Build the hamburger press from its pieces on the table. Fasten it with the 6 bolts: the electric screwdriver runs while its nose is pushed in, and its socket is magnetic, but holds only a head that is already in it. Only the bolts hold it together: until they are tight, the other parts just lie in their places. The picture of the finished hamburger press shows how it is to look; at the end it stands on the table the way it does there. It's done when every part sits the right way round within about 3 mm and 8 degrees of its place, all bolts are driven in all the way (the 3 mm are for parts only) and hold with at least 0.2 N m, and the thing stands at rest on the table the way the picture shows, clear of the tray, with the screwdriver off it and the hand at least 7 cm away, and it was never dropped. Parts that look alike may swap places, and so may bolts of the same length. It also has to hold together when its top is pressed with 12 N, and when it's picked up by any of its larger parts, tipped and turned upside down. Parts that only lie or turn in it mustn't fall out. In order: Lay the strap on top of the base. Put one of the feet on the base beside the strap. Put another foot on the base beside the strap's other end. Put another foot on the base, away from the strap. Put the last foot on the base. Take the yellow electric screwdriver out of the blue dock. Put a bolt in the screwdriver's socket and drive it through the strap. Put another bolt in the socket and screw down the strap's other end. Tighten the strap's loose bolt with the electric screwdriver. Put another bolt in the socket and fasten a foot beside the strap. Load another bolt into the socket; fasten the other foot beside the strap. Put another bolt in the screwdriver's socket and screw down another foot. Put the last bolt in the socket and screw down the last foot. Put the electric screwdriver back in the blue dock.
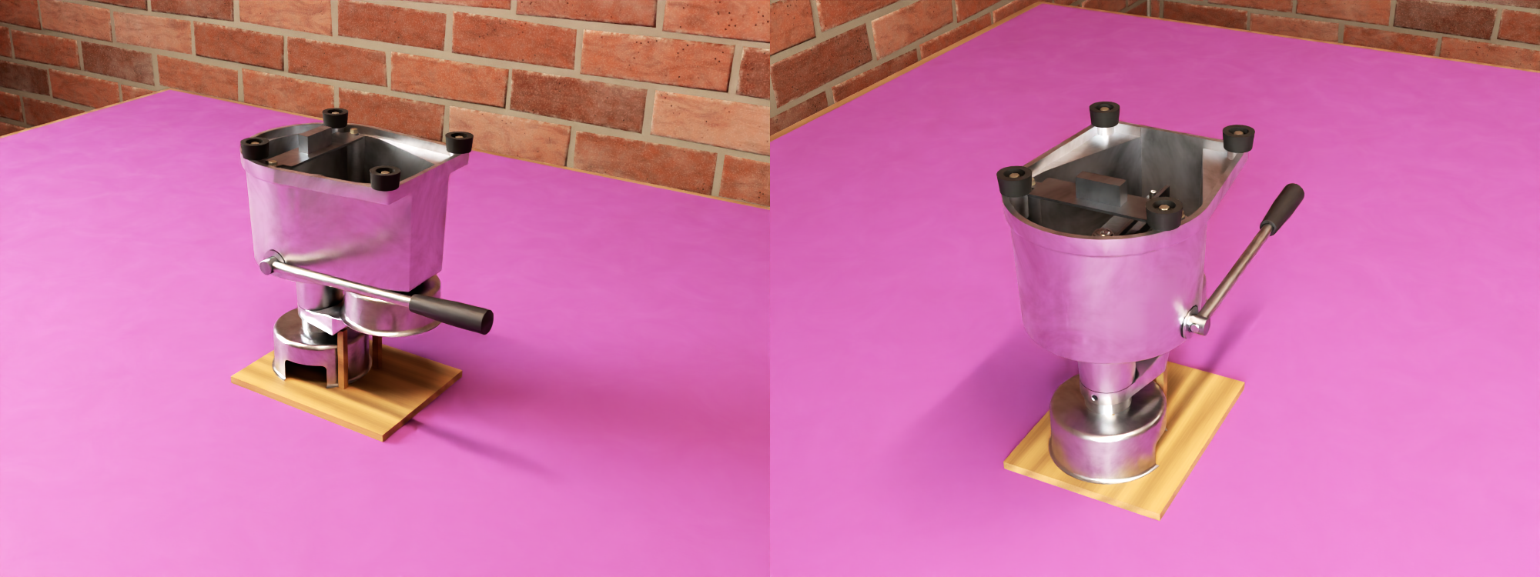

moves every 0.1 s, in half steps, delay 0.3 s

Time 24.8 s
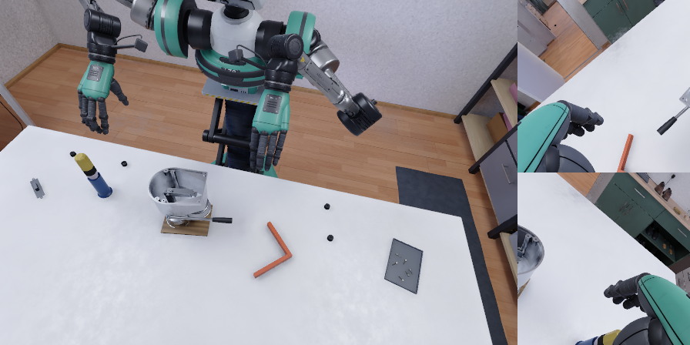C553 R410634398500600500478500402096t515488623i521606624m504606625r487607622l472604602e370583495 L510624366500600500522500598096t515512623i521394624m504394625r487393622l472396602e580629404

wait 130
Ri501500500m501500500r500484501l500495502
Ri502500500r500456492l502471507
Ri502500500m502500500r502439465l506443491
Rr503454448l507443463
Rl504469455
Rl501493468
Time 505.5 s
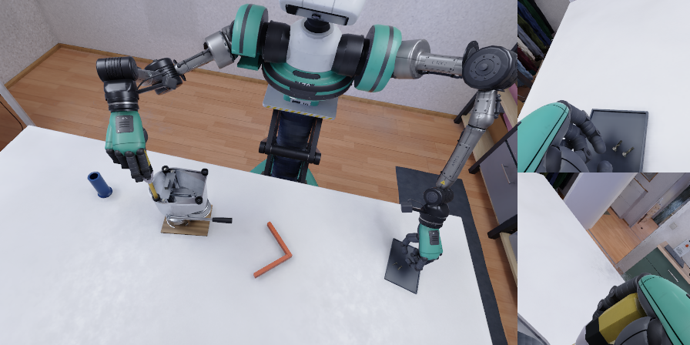C553 R442632351500599483523484404026t514524624i524565625m506564625r490544556l478542551e432638449 L625704329480598501484496599002t517465606i518441608m506457574r490460566l479461560e642586397

hold
R500510500
hold
hold
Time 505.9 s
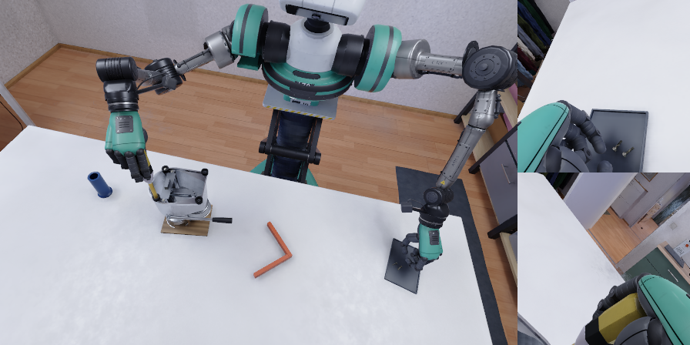C553 R441633351500599483523484404026t515524624i524565625m506564625r490544556l478542551e432638449 L625704329480598501484496599002t517465606i518441608m506457574r490460566l479461560e642586397

hold
Rt508528491
Rt514527492m499486495
R497510501t510528491
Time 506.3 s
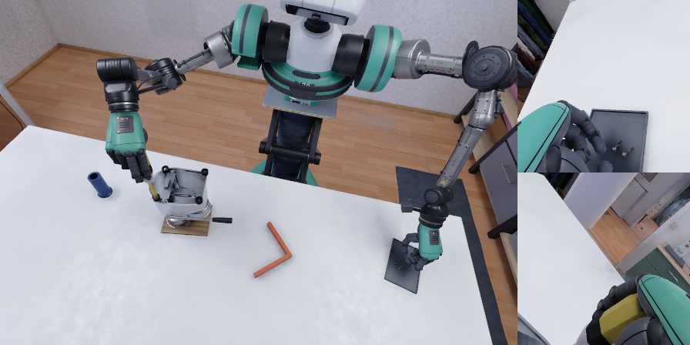C553 R442633351500599483523483404026t508524623i524564625m507566626r490544556l478542551e432638449 L625704329480598501484496599002t517465606i518441608m506457574r490460566l479461560e642586397

Rt507528491m499488495
Rm500490496
Rt504528491
Rm500490496e517528483
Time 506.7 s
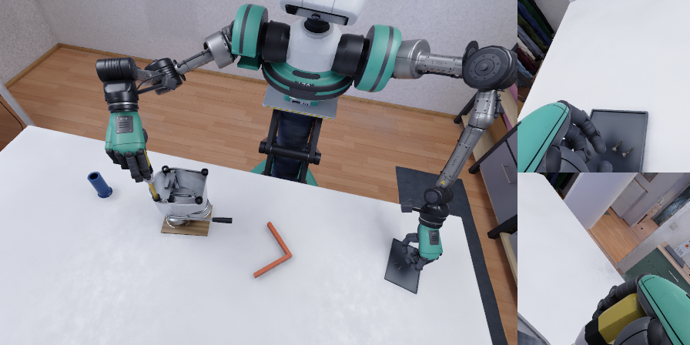C553 R441633351500599483523483404026t516523624i524565625m507564625r490544556l478542551e432638450 L625704329480598501484496599002t517465606i518441608m506457574r490460566l479461560e642586397

R500506500
R502504501t503528491
R500494500
R502488501
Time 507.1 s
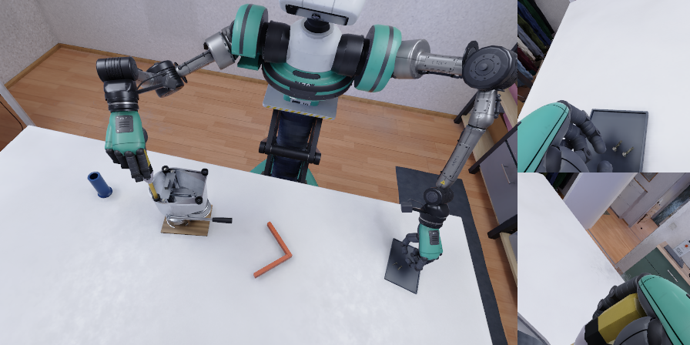C553 R441633351500599483523483404026t516523624i524565625m507564625r490544556l478542551e433639448 L625704329480598501484496599002t517465606i518441608m506457574r490460566l479461560e642586397

R502480501t503529491
R501464503
R500458504
R501470503t503528491
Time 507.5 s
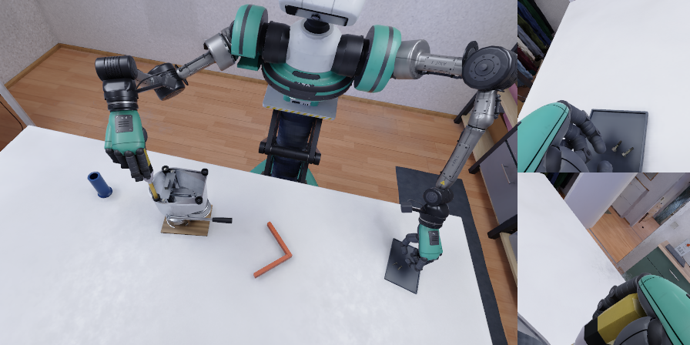C553 R441632351500599484523484404026t516523624i524565625m507564625r490544556l478542551e434640446 L625704329480598501484496599002t517465606i518441608m506457574r490460566l479461560e642586397

R500482500
hold
hold
hold
